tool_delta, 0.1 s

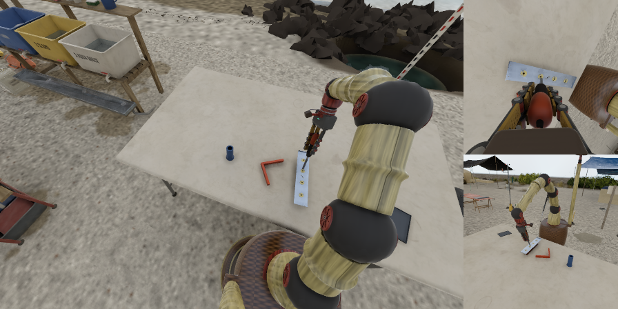R 381 700 468, -12 91 -41, 9 -40 -91, 31. Base. Camera 874, 0 85 53, 100 0 0

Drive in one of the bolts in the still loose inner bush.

R493532505512504489484
